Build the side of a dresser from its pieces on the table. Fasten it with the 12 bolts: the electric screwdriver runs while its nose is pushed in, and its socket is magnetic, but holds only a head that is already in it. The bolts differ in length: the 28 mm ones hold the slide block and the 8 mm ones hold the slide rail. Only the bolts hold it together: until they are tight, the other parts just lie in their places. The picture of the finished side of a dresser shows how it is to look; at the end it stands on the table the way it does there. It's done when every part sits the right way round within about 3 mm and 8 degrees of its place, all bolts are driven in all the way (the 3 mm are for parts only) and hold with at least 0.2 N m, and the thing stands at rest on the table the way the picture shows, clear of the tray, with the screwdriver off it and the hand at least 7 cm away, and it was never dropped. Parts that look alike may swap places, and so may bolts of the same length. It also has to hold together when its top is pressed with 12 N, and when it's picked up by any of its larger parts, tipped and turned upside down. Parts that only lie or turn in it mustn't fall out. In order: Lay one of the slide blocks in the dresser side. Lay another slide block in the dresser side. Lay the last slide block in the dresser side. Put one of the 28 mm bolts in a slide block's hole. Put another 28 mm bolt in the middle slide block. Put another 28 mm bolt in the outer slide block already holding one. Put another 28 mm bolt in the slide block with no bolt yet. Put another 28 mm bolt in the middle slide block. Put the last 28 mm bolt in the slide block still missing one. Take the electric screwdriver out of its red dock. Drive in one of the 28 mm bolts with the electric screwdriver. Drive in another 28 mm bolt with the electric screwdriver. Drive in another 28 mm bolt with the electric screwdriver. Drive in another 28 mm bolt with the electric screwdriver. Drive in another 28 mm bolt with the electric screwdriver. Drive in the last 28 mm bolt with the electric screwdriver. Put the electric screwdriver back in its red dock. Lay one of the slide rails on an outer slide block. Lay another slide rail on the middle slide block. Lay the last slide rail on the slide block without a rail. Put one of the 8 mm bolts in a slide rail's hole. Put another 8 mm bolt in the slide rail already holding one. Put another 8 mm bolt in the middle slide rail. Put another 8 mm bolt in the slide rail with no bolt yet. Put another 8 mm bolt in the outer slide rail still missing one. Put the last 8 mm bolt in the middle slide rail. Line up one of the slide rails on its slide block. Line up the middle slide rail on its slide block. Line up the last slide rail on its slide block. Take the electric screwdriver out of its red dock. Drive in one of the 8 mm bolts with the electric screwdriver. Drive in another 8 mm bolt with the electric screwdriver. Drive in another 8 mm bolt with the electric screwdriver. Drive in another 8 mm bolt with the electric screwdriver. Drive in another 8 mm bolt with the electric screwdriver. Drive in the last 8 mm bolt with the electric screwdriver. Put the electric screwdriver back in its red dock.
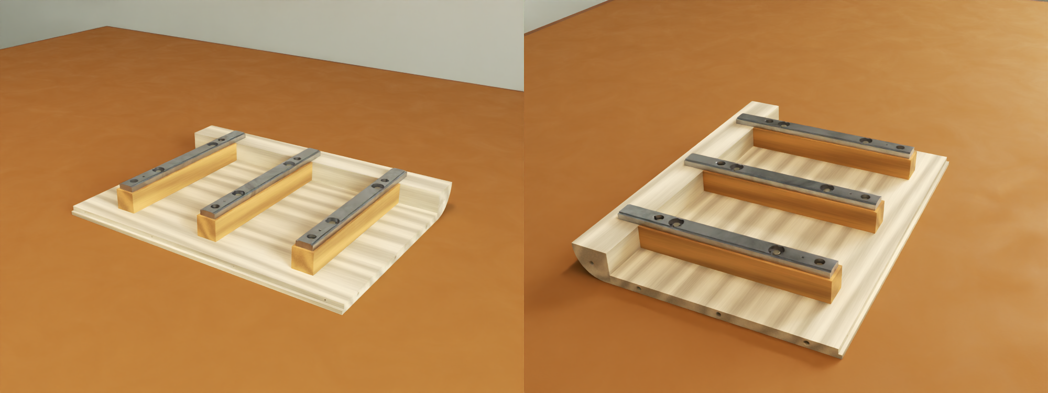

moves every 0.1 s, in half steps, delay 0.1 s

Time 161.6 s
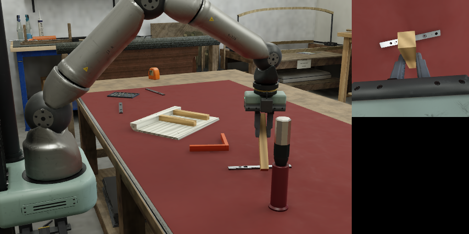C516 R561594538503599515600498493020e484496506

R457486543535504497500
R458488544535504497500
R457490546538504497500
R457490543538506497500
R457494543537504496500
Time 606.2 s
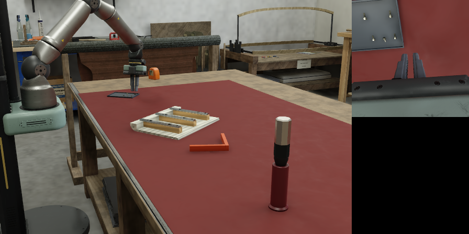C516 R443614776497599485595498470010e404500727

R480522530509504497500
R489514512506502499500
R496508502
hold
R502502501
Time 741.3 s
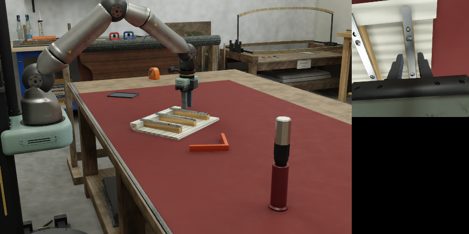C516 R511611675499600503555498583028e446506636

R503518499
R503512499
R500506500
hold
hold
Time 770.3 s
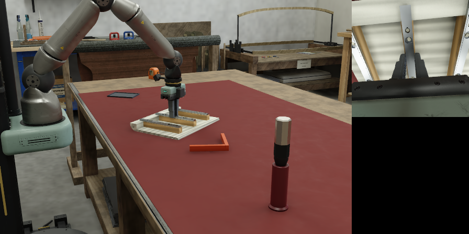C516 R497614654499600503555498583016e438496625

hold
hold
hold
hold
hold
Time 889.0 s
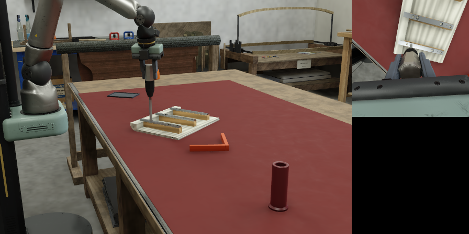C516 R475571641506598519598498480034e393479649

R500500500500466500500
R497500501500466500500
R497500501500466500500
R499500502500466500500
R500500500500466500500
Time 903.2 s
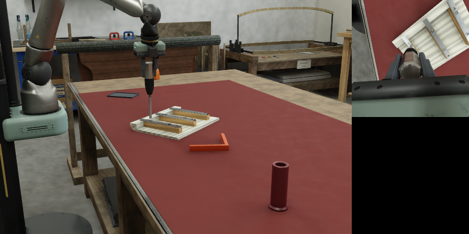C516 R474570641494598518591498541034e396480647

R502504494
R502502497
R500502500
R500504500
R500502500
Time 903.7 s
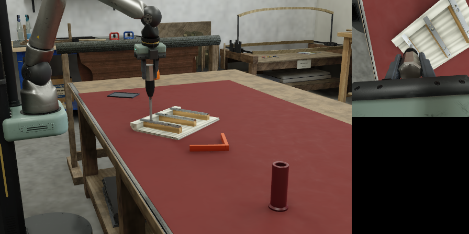C516 R474571640494598518591498541034e397481647

R500504500
R499506502
R499508502
hold
R500508500
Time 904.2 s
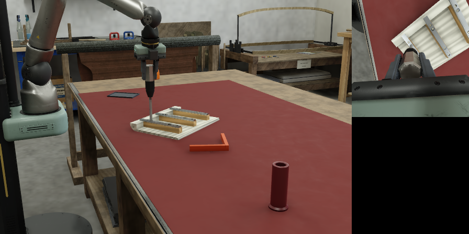C516 R474572640494598518591498541034e397481647

R500510500
hold
R500508500
hold
R500508500
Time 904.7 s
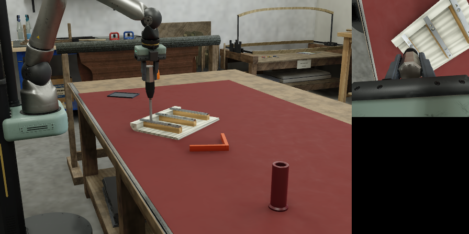C516 R474572640494598519591498541033e398481646

hold
hold
R500508500
hold
hold
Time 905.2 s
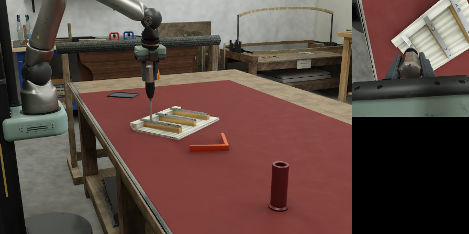C516 R474573640494598519591498541033e398481646

R499508502
hold
R500508500
hold
R500508500
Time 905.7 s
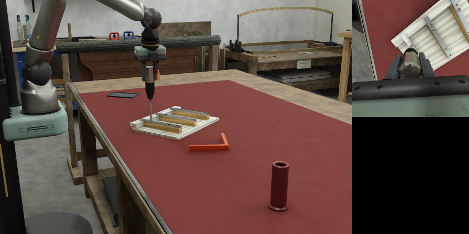C516 R474573640494598518591498541033e398481646

hold
R500510500
hold
hold
R500510500
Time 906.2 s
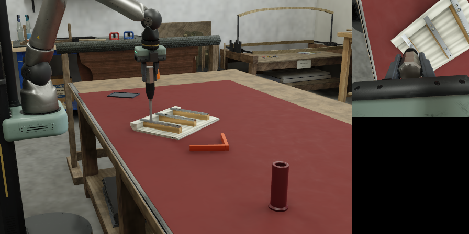C516 R474573640494598519591498541033e398481646

hold
R500510500
hold
R499512502
hold
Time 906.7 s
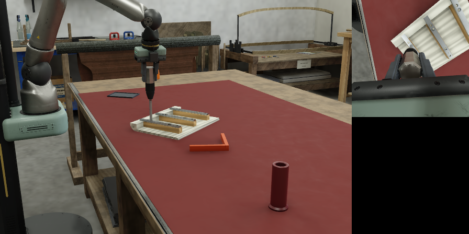C516 R474573640494598519591498541033e398481646

hold
R500512500
hold
hold
hold
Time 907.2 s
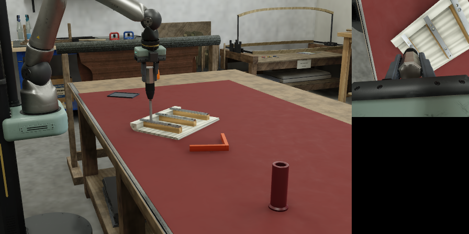C516 R474573640494598518591498541033e398481646

hold
hold
hold
hold
hold
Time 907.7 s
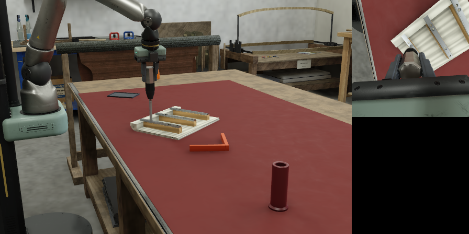C516 R474573640494598518591498541033e398481646

hold
hold
hold
hold
hold
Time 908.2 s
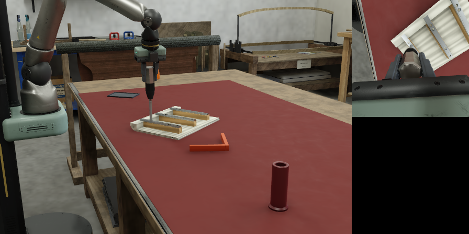C516 R474573640494598518591498541033e398481646

hold
hold
hold
hold
hold
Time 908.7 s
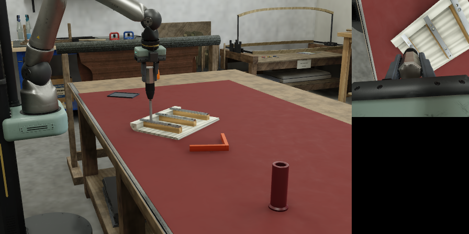C516 R474573640494598518591498541033e398481646

hold
hold
hold
hold
hold
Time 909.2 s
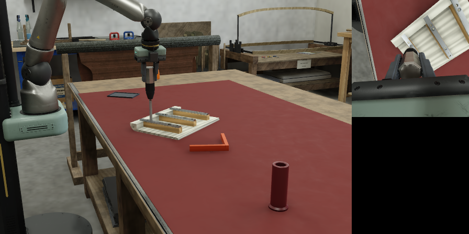C516 R474573640494598518591498541033e398481646

hold
hold
hold
hold
hold
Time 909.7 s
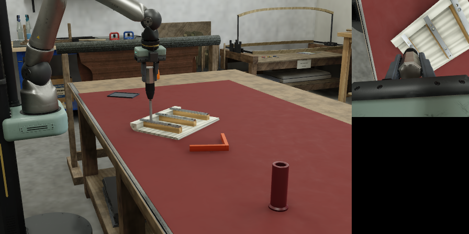C516 R474573640494598518591498541033e398481646

hold
hold
hold
hold
hold
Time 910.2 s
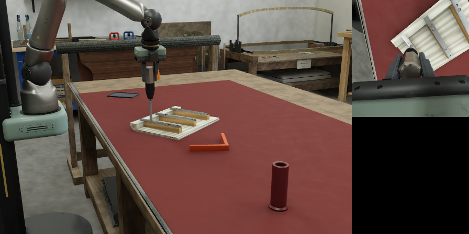C516 R474573640494598518591498541033e398481646

hold
hold
hold
hold
hold
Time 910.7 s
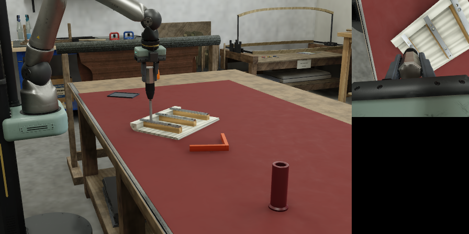C516 R474573640494598518591498541033e398481646

hold
hold
hold
hold
hold
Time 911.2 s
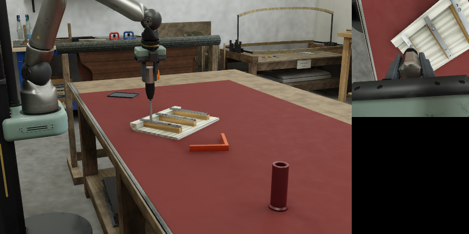C516 R474573640494598518591498541033e398481646

hold
hold
hold
hold
hold
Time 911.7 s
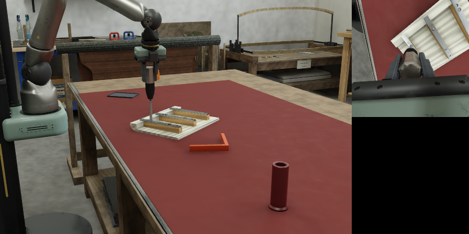C516 R474573640494598518591498541033e398481646

hold
hold
hold
hold
hold
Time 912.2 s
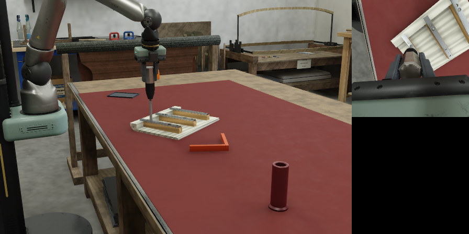C516 R474573640494598518591498541033e398481646

hold
hold
hold
hold
hold
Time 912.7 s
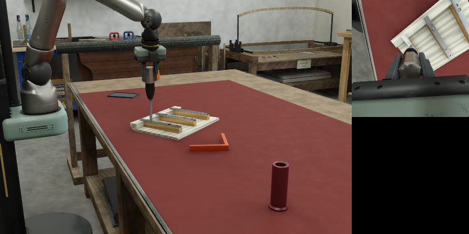C516 R474573640494598518591498541033e398481646

hold
hold
hold
hold
hold
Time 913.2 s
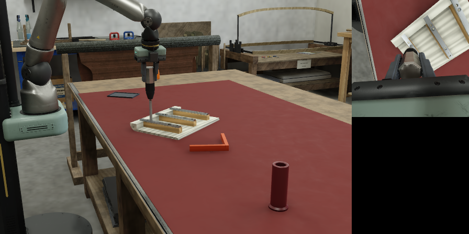C516 R474573640494598518591498541033e398481646

hold
hold
R500510500
R500508500
R500504500
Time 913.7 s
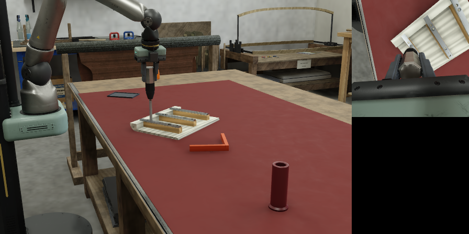C516 R474573640494598518591498541033e398481646

R500498500
R500494500
R500492500
R500490500
R500484500
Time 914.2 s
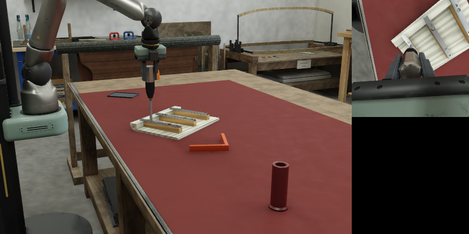C516 R474572640494598519591498541033e398481646

R500480500
R501484503
R505482511
R513480523
R526480544
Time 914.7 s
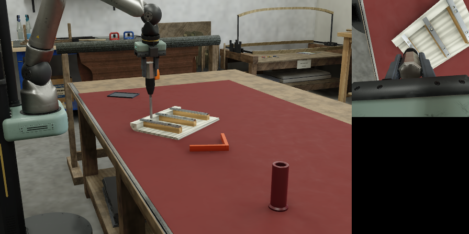C516 R475568642494598518591498541033e397480648

R537482560
R543490572
R545502573
R537514560
R523518542
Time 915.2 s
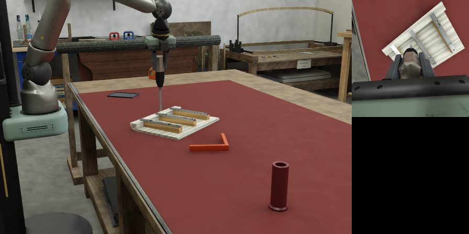C516 R485566659494598518591498541033e405484651

R511514519
R506508506
hold
R500500500
hold
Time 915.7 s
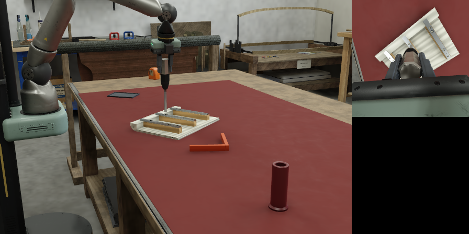C516 R488569663494598518591498541033e407485651

hold
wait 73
R501498498
R501500496
R502504494
R503504495
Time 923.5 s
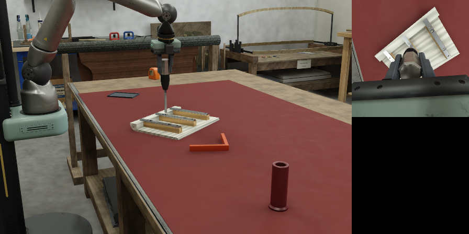C516 R488570662494598518591498541033e408485651

R502504497
R501504498
hold
R500502500500504500500
R500500500500512500500
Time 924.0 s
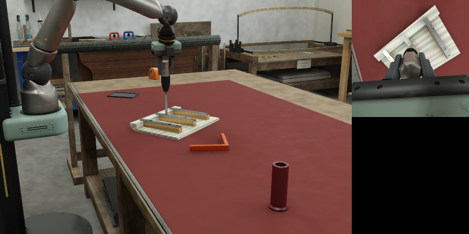C516 R488571662494598518592498539033e408486651

R500500500500522500500
R500498500500528500500
R502498501500532500500
R502498501500534500500
R502498501500534500500
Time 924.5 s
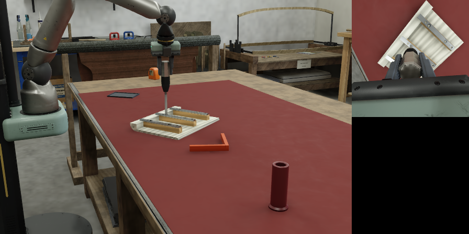C516 R489571663499598519599498514033e406484652

R501498498500532500500
R501498498500532500500
R501498498500534500500
R502498501500534500500
R500498500500534500500
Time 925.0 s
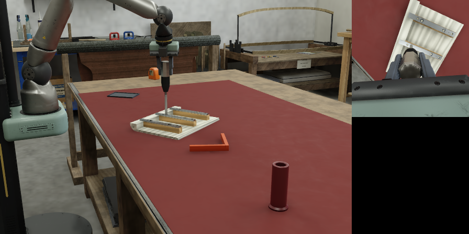C516 R490571663506598519598498482033e404483654

R500498500500534500500
R501498498500532500500
R501498498499532502500
R500498500500534500500
R501498498500532500500
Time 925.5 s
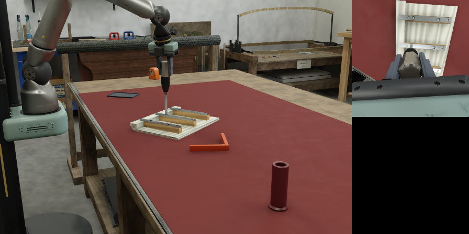C516 R491571663511598516587498451033e402482656

R501498498500528500500
R501498498502524501500
R499498497
R501500498500504500500
hold
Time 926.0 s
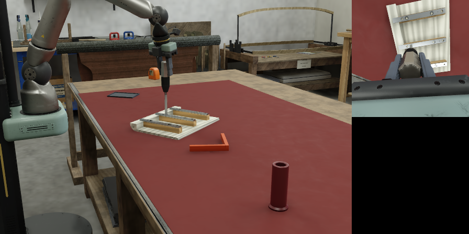C516 R491571663513598514578498437033e401481657

R499500497
hold
hold
hold
hold
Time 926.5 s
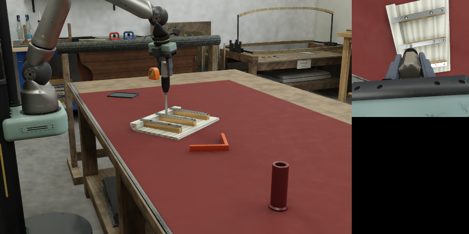C516 R491572662513598514578498437033e401481657

hold
hold
hold
hold
hold
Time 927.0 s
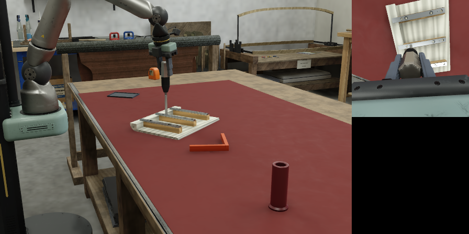C516 R491572662513598514578498437033e401481657

hold
hold
hold
hold
R500498500
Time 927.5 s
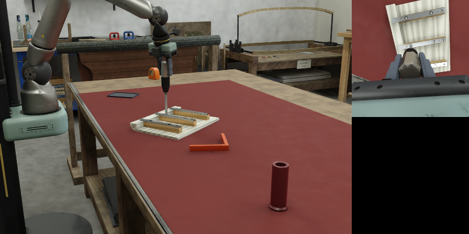C516 R491572662513598514578498437033e401481657

hold
R499500502
hold
R499502502
R499504502
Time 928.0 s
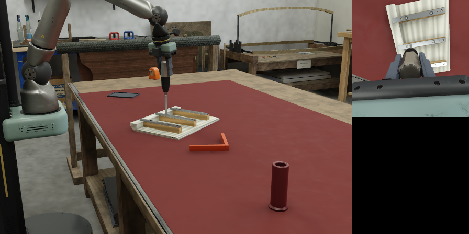C516 R491572663514598514578498437033e401481657

R499506502
R500506500
R502508501
hold
R499508502
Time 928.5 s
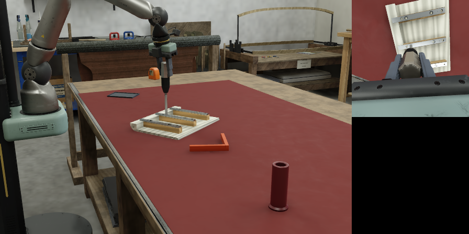C516 R491572663513598513578498437033e402481657

hold
R500508500
hold
hold
R499508502
